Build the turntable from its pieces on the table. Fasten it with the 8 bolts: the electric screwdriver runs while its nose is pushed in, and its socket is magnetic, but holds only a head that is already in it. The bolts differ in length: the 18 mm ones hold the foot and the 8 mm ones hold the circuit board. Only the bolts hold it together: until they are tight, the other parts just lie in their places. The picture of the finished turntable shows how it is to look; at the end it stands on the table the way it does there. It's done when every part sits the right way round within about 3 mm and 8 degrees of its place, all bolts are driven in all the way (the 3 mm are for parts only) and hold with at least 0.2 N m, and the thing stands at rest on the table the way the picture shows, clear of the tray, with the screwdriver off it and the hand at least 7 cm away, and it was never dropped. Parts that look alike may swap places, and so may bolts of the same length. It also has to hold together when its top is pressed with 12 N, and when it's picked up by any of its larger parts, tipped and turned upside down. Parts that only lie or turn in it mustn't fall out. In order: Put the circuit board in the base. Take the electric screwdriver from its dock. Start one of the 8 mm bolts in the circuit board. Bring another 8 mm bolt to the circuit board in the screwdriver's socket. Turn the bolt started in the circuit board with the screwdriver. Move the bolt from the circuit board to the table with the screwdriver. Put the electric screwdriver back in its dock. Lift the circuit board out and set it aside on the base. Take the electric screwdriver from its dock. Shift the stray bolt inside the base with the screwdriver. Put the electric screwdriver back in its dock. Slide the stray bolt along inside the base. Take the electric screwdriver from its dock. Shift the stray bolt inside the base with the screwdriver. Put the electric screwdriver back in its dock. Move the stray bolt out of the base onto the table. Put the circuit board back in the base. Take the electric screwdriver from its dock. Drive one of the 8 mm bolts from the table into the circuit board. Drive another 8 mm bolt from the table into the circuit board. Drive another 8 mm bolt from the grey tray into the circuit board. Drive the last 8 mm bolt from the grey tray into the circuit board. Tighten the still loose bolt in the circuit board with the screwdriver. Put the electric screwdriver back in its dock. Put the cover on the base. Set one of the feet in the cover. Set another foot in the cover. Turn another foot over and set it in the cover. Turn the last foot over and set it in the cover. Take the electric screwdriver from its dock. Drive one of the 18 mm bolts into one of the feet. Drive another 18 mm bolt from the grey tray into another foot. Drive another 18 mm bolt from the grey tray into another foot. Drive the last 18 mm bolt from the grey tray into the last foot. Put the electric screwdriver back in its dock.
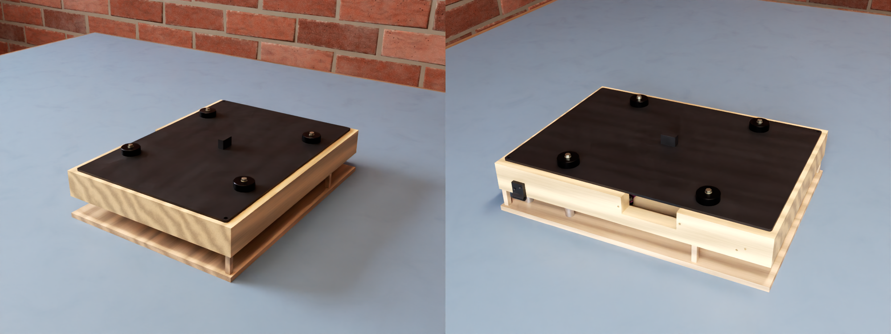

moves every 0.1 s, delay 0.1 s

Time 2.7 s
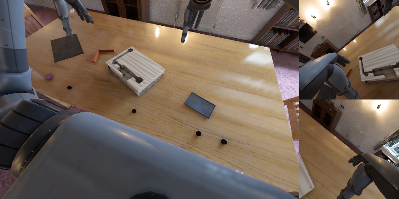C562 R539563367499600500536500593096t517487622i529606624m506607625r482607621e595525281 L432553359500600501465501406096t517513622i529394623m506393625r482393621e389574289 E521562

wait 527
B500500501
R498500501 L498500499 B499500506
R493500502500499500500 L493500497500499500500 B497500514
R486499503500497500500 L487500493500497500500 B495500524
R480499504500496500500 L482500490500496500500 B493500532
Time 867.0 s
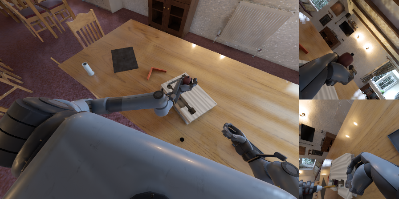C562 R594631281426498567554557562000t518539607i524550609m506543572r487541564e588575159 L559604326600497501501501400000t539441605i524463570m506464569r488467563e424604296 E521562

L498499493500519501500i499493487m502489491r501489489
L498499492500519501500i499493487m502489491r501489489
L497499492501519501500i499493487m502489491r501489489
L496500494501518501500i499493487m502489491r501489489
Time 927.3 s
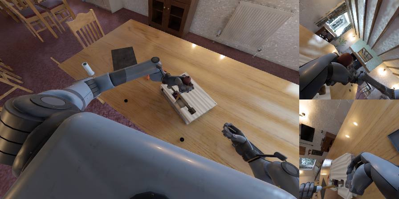C562 R594631281426498567554557562000t518539607i524550609m506543572r487541564e588575159 L547603314527496404404502473000t538441604i524463570m506464569r488467563e434592315 E521562

L506501493503516508500i498493487m502489492r502489489
L508501493504515509500i498493487m502489491r502489489
L508501492505515509500i498493487m502489491r502489489
L507501492505514509500i498493487m502489491r502489489
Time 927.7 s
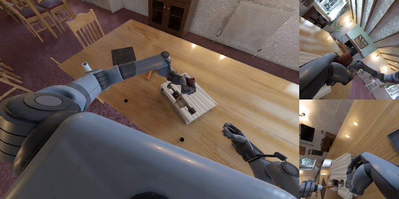C562 R594631281426498567554557562000t518539607i524550609m506543572r487541564e588575159 L550604310503501400401490497000t538441604i524463570m506464569r488467563e446587321 E521562

L506501494504510507500i498493487m502489492r502489489
L504500497503506504500i498493487m502488492r502489489
Li498493487m502488492r502489489
Li498493487m502489491r502489489
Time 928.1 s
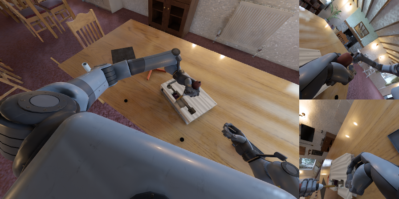C562 R594631281426498567554557562000t518539607i524550609m506543572r487541564e588575159 L551605308489505401402481510000t538441604i524463570m506464569r488467563e452584323 E521562

Li498493487m502489491r502489489
L500499500501500499500i498493487m502489491r502489489
Li498493487m502489492r502489489
Li498493487m502489492r502489489
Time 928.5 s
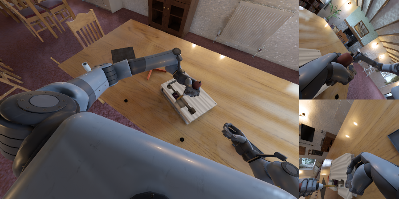C562 R594631281426498567554557562000t518539607i524550609m506543572r487541564e588575159 L551605308489506401402481510000t538441604i524463570m506464569r488467563e452584323 E521562

L500499499501500500500i498493487m502489492r502489489
Li498493487m502489491r502489489
L499501500i498493487m502489491r502489489
L499503500i498493487m502489491r502489489
L499504501i498493487m502489492r502489489
L499504501i498493487m502489492r502489489
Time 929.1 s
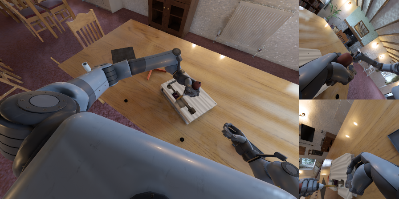C562 R594631281426498567554557562000t518539607i524550609m506543572r487541564e588575159 L551606308489506401402481510000t538441604i524463570m506464569r488467563e452584323 E521562

L499504501i498493487m502489492r502489489
L499504500i498493487m502489491r502489489
L499503499i498493487m502489491r502489489
L500503499i498493487m502489491r502489489
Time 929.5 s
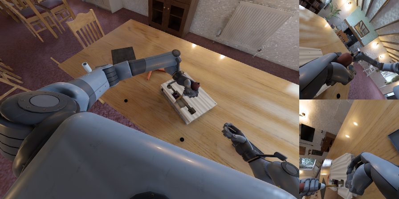C562 R594631281426498567554557562000t518539607i524550609m506543572r487541564e588575159 L551608309489506401402481510000t538441604i524463570m506464569r488467563e453585322 E521562

L499502500i498493487m502489492r502489489
Li498493487m502488492r502489489
L497501501i498493487m502488492r502489489
L497500502i498493487m502489491r502489489
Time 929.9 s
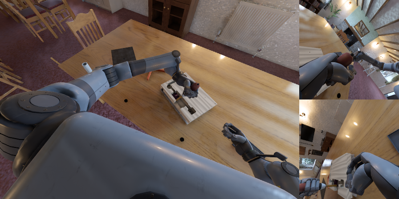C562 R594631281426498567554557562000t518539607i524550609m506543572r487541564e588575159 L551608309489506401402481510000t538441604i524463570m506464569r488467563e452585323 E521562

Li498493487m502489491r502489489
L497499502i498493487m502489491r502489489
L492498505498500496500i498493487m502489492r502489489e497500500
L487497508495500492500i498492487m502489492r502489489
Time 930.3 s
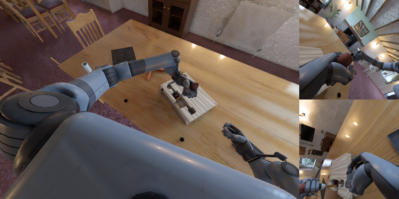C562 R594631281426498567554557562000t518539607i524550609m506543572r487541564e588575159 L550608309489506401402482510000t538441604i524463570m506464569r488467563e452585322 E521562

L486497509495500491500i498493487m502489492r502489489
L486498508495500491500i498493487m502489491r502489489
L488498507495500492500i498493487m502489491r502489489
L490499506496500493500i498493487m502489491r502489489
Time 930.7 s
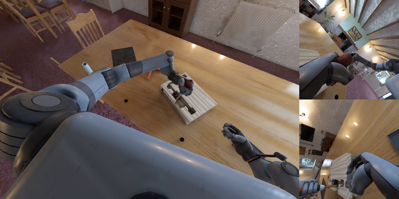C562 R594631281426498567554557562000t518539607i524550609m506543572r487541564e588575159 L543607313489499401401498511000t538441604i524463570m506464569r488467563e450589320 E521562

L494500503i498493487m502489491r502489489
Li498493487m502489491r502489489
Li498493487m502489492r502489489
Li498493487m502489492r502489489
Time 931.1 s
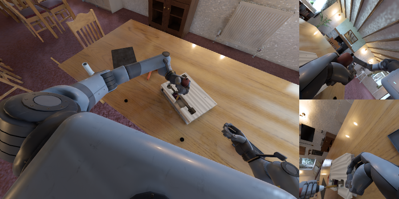C562 R594631281426498567554557562000t518539607i524550609m506543572r487541564e588575159 L541607314489497401401504511000t538441604i524463570m506464569r488467563e450590319 E521562

Li498493487m502489492r502489489
Li498493487m502489491r502489489
Li498493487m502489491r502489489
Li498493487m502489491r502489489
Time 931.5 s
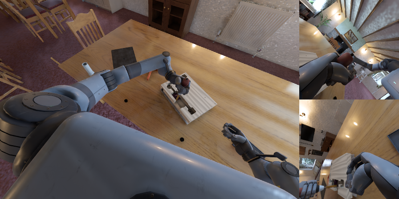C562 R594631281426498567554557562000t518539607i524550609m506543572r487541564e588575159 L541607314488497401401504511000t538441604i524463570m506464569r488467563e450590319 E521562

Li498493487m502489492r502489489
Li498493487m502489492r502489489
L501500501500497500500i498493487m502489491r502489489
L504500501500490500500i498493487m502489491r502489489e485511490
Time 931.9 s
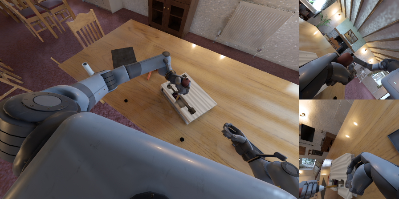C562 R594631281426498567554557562000t518539607i524550609m506543572r487541564e588575159 L541607314489497401401504511000t538441604i524463570m506464569r488467563e449590319 E521562

L506499501500483500500i498493487m502489491r502489489
L506499500500481500500i498493487m502489492r502489489
L506499500500481499500i498492487m502489492r502489489
L507499500500481500500i498492487m502489492r502489489
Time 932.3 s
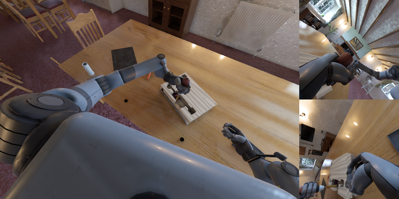C562 R594631281425498567554557562000t518539607i524550609m506543572r487541564e588575159 L545607314513496401401504487000t538441604i524463570m506464569r488467563e438595313 E521562

L507499501500480500500i498493487m502489491r502489489
L507499501501481500500i498493487m502489491r502489489
L507499501501481500500i498493487m502489491r502489489
L507499502500481500500t499495497i498492487m502489491r502489489e480503487
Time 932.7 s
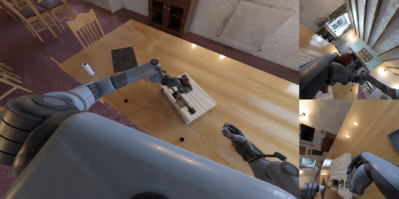C562 R594631281425498567554557562000t518539607i524550609m506543572r487541564e588575159 L549607315540496408409504460000t538441604i524463570m506464569r488467563e428598307 E521562

L507500503501481500500t499497499i498493487m502489492r502489489
L506500503501481500500i498493487m502488492r502489489
L506500503501481500500i498493487m502488492r502489489
L506500504501481500500i498492487m502489491r502489489
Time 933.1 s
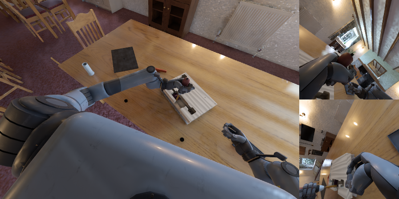C562 R594631281425498567554557562000t518539607i524550609m506543572r487541564e588575159 L552607316565496424424504435000t538441605i524463570m506464569r488467563e422600301 E521562

L505500504500481500500i498493487m502489491r502489489
L505500505500481500500i498493487m502489491r502489489
L504500505501481500500i498493487m502489492r502489489
L504500505501481500500i498492487m502489492r502489489
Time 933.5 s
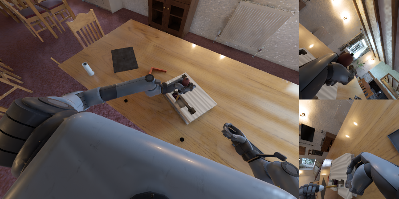C562 R594631281426498567554557562000t518539607i524550609m506543572r487541564e588575159 L555607319584496445445504416000t538441605i524463570m506464569r488467563e418599299 E521562

L504500505500481500500i498493487m502489492r502489489e500497504
L504500506500481500500i498493487m502489491r502489489
L504500507500481500500i498493487m502489491r502489489
L504501507500482500500i498493487m502489491r502489489
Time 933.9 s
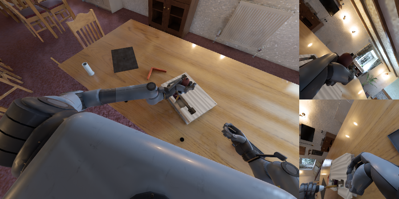C562 R594631281426498567554557562000t518539607i524550609m506543572r487541564e588575159 L557606322595496468468504405000t538441605i524463570m506464569r488467563e418599299 E521562

L503501507500482500500i498493487m502488492r502489489
L503500507501481500500i498493487m502488492r502489489
L502500507501481500500i498493487m502488492r502489489e516523474
L501500507500482499500i498493487m502489491r502489489
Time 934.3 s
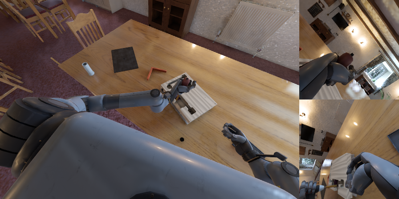C562 R594631281426498567554557562000t518539607i524550609m506543572r487541564e588575159 L558607326600496500500504400000t538441605i524463570m506464569r488468563e424607292 E521562

L500500507500482499500i498493487m502489491r502489489
L500500507500481500500i498493487m502489491r502489489
L499500508500481500500i498493487m502488492r502489489
L499500507500482499500i498492487m502488492r502489489
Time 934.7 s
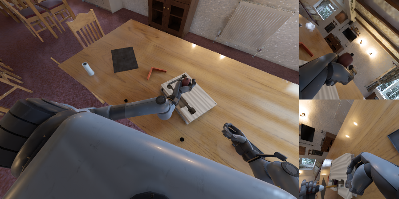C562 R594631281426498567554557562000t518539607i524550609m506543572r487541564e589575159 L558606330597496524524504403000t538441605i524463570m506464569r488468563e431613284 E521562

L499500505501484499500i498493487m502488492r502489489
Li498493487m502489491r502489490
L500500501500498500500i498493487m502489491r502489490
Li498493487m502489491r502489490
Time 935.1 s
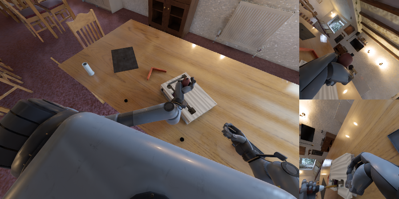C562 R594631281426498567554557562000t518539607i524550609m506543572r487541564e588575159 L557606332590496544544505410000t538441605i524463570m506464569r488468563e439617277 E521562

Li498493487m502489492r502489489
Li498493487m502489492r502489490
Li498493487m502489492r502489490
Li498493487m502489491r502489490
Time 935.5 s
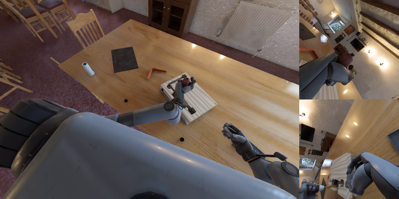C562 R594631281426498567554557562000t518539607i524550609m506543572r487541564e588575159 L557606332590496544545504411000t538441605i524463570m506464569r488467563e439617276 E521562

Li498493487m502489491r502489490
Li498493487m502489491r502489489
Li498493487m502489492r502489489
L500499500i498493487m502489492r502489490
